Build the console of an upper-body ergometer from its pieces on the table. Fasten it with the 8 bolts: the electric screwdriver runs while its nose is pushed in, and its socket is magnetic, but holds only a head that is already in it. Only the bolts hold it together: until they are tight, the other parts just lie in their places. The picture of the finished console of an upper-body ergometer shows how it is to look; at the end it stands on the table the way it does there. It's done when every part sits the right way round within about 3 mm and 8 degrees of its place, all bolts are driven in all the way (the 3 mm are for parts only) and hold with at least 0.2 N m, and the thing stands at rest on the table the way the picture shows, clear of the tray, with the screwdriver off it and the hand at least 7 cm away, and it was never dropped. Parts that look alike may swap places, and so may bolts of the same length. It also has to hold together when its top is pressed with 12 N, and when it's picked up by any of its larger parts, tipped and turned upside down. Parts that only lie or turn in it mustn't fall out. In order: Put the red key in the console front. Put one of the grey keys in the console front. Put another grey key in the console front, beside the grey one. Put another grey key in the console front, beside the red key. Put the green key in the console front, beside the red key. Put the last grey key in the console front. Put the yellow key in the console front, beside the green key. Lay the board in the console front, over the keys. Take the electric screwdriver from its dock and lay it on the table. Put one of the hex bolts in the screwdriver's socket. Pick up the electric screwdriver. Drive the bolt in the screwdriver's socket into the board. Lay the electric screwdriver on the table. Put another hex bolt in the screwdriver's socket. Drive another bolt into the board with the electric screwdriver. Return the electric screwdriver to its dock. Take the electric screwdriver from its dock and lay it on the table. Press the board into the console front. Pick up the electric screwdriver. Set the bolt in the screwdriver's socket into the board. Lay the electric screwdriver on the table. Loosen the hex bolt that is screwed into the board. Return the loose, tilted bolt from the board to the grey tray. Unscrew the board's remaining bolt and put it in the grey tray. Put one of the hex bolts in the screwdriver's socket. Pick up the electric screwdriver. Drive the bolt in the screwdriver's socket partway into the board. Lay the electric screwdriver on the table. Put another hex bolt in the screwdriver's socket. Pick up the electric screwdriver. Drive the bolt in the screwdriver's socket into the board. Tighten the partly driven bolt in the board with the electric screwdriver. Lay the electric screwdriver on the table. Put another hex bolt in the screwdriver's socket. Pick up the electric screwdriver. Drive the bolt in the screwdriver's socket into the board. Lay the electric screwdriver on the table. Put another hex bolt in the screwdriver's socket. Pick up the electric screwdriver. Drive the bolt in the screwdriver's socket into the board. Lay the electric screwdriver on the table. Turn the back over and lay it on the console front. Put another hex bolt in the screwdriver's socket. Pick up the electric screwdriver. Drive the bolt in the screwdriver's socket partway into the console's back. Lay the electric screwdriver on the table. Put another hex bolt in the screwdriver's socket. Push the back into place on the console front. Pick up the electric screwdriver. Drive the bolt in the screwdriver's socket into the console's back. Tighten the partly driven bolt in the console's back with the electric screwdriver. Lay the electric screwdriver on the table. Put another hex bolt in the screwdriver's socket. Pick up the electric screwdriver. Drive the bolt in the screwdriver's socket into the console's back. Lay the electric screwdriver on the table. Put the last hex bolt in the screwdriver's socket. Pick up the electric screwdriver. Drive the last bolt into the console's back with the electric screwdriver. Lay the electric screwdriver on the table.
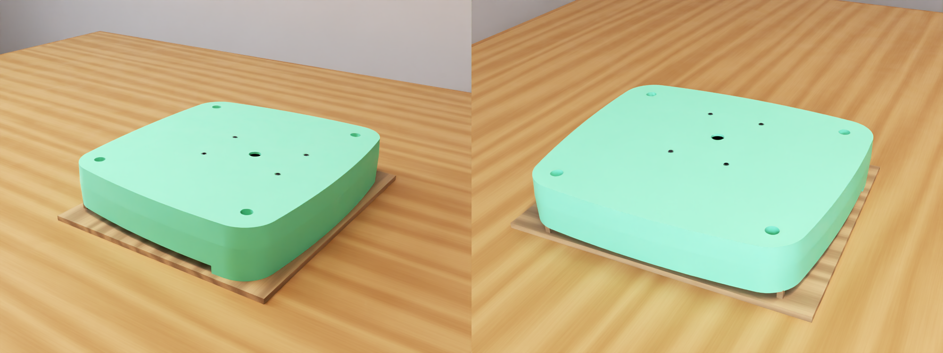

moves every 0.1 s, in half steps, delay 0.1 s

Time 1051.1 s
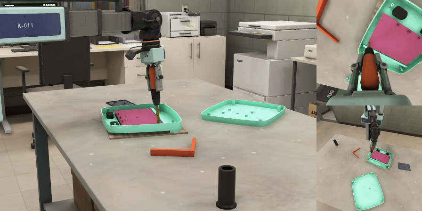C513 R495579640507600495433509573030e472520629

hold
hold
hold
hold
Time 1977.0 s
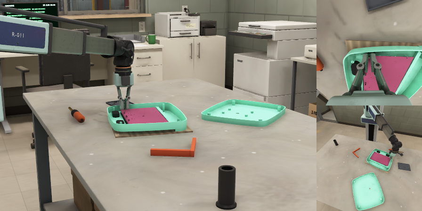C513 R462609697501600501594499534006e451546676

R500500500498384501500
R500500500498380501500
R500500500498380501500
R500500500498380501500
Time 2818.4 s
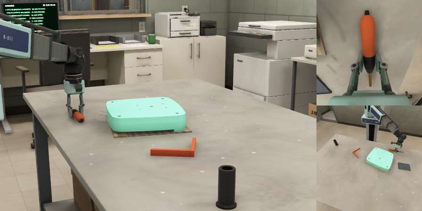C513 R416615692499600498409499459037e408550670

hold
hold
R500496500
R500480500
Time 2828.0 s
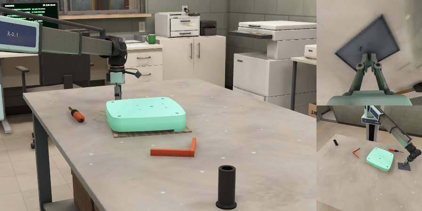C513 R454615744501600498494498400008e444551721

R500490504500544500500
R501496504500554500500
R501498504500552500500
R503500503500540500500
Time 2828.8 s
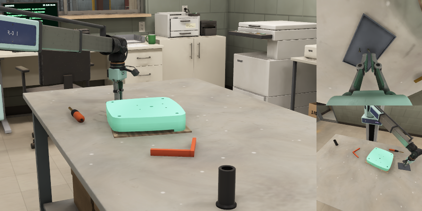C513 R455612744500600497454498411008e444549723

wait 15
R500500500500498500500
R502502499500486500500
R501504497500472500500
R500508496500462500500
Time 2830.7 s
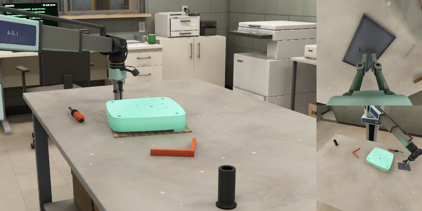C513 R455612744500600497456498410008e444549723

R500508496500456500500
R501510497500456500500
R501512497500460500500
R499516498500474500500
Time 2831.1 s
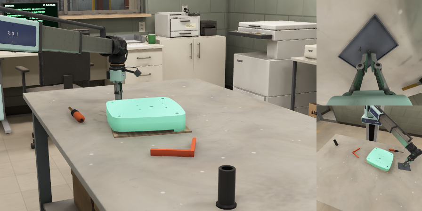C513 R455613744501600498482498402008e444550722

R499518498
R499514498
hold
hold
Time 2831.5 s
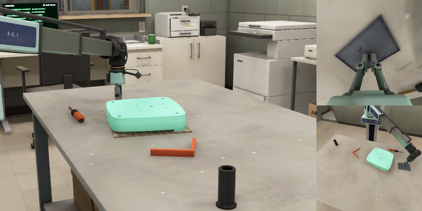C513 R454616744501600498491498400008e444552721

R500502500500500500495
hold
hold
hold
hold
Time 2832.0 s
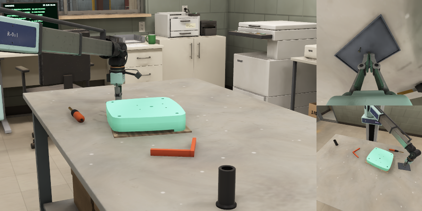C513 R454616744501600498491498400002e444552721

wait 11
R500494500
R500478500
R490464497500506504500
R474460493497516510500
R450468487495528519500
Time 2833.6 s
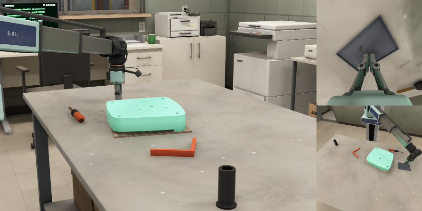C513 R454613744500600498490498401002e444550721

R426482480490540530500
R409490475489550537500
R400496475487554539500
R396498476488556541500
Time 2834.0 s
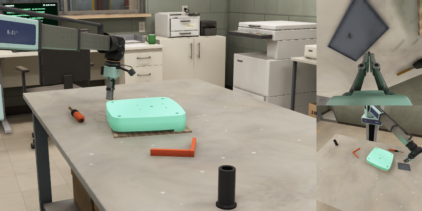C513 R445609741488599495474492404002e442547720

R395498474486556542500
R397500474486556542500
R400500475486556542500
R401500477488556541500
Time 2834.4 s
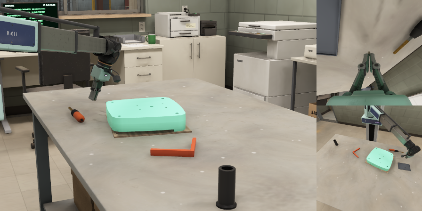C513 R425608735460592496445473421002e438549714

R401498477488556541500
R411502477489550539500
R431512478492540529500
R457520483495526519500
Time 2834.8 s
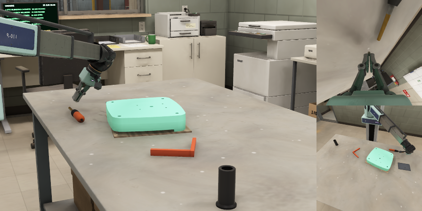C513 R407608731440580506432453444002e433555705

R478530483497514510500
R493530488
R501520491501502502500
hold
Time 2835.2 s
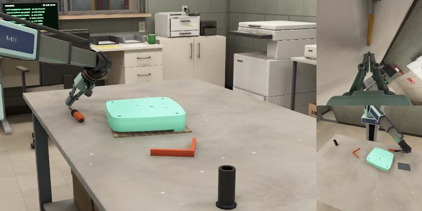C513 R402612728434574512430445454002e430561699

hold
R500500500
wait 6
R504500494
R506500487
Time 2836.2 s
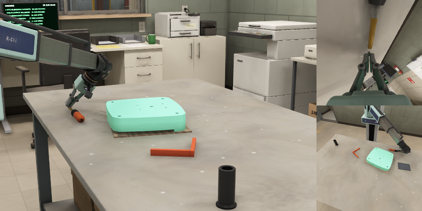C513 R402613727434574512430445454002e431562698

R508500482
R508500482
R507500484
R504500488
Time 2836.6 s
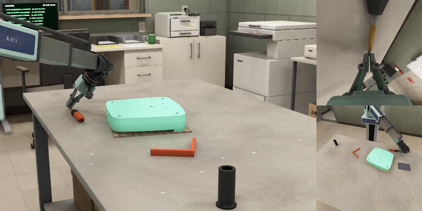C513 R403613725434574512430445454002e432562696

R503498490
R503498492
R503498497501500497500
R503498497503502490500
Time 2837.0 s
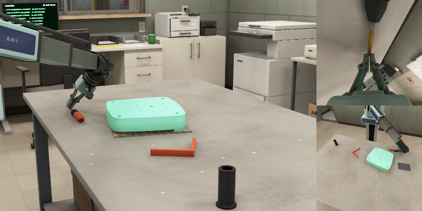C513 R403613723434574512430445454002e432562694

R500496496505504481500
R498494494506506472500
R496494495507508463500
R497496497507508458500
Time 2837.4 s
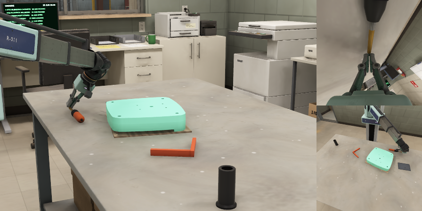C513 R404613723441579515425453454002e428559691

R497496499508508454500
R497496499508508454500
R497496497510506453500
R495498498512506454500
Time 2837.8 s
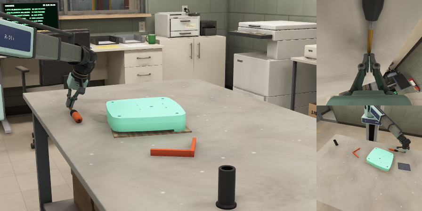C513 R404613722464591521413476457002e416553687

R495498498512506454500
R495498498513506456500
R495498498515506456500
R496498495517504457500
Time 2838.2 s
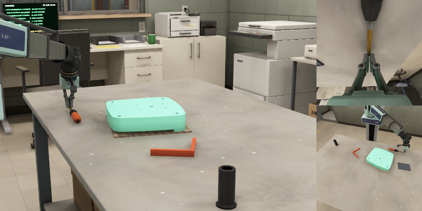C513 R404612722491595528409503459002e402551682

R493500494515504456500
R495500493515504456500
R494500496513504456500
R496500495513504456500
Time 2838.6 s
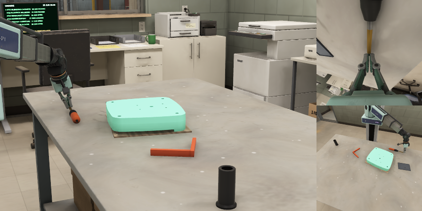C513 R404612721517591537412531463002e389553676

R496502495512502459500
R497500497508502467500
R499500498497500486500
R504500499486500508500
